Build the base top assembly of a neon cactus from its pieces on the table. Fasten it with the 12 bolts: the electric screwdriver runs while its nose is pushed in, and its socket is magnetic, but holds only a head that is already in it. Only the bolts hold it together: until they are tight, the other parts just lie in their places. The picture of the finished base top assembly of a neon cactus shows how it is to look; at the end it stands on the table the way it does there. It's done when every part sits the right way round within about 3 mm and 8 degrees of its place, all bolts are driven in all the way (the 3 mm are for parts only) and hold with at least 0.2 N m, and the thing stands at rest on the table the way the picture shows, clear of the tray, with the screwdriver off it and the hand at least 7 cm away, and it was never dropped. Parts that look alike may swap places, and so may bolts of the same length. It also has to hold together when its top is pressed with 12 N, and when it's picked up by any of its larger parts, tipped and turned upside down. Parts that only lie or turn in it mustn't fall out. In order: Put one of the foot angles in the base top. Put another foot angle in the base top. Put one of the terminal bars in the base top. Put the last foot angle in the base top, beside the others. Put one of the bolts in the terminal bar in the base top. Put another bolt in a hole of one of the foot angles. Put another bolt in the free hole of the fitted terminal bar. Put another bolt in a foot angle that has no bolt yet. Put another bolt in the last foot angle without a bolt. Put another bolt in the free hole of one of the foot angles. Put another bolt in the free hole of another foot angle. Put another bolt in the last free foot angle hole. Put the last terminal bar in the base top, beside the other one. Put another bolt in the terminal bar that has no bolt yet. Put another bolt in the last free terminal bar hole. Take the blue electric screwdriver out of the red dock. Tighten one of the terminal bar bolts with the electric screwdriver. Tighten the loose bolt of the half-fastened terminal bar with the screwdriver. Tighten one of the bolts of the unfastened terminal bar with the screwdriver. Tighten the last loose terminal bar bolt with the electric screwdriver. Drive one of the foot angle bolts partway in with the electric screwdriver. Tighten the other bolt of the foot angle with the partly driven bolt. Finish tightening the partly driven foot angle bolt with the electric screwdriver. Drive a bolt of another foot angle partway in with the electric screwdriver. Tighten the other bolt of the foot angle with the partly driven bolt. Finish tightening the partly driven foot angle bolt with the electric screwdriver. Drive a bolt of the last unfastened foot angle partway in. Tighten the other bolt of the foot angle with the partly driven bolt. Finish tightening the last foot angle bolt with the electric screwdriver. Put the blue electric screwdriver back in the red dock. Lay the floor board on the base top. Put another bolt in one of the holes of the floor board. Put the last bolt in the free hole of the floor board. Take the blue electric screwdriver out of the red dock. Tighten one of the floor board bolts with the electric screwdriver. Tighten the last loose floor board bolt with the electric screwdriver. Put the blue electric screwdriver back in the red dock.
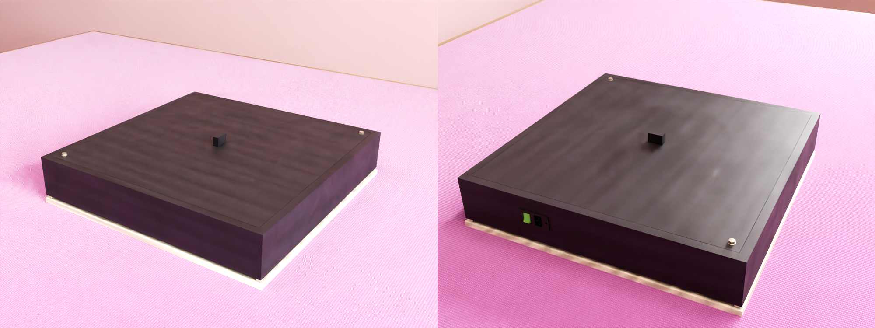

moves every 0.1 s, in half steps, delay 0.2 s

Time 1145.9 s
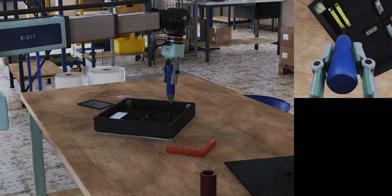C514 R520595693489599492439500580031e507539683

R500504500
R500506500
hold
R500506500
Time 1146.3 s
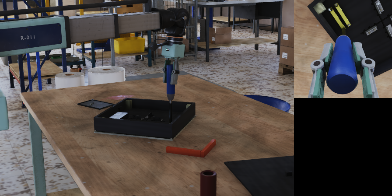C514 R520595693489599492439500580031e507539683

R500506500
hold
R500508500
hold
hold
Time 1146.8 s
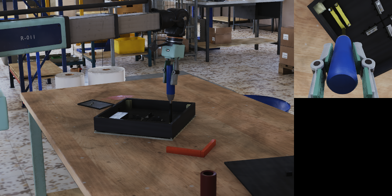C514 R520596693489599492439500580031e507540683

hold
hold
R500506500
R500508500
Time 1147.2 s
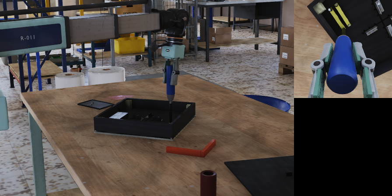C514 R520596693489599492439500580031e507540683

hold
hold
hold
hold
